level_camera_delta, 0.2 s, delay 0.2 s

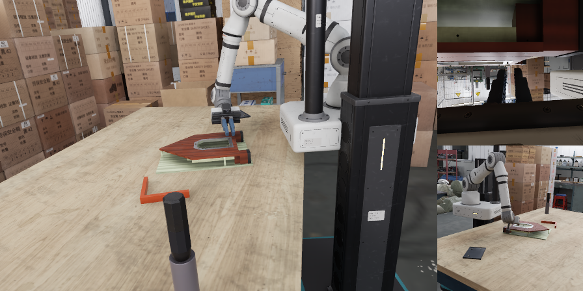R 13 360 1115, 12 43 -90, 99 6 15, 12. Base. Camera 427, -3 34 94, 100 8 0

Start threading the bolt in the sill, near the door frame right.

R516491494508461544502 B500500500
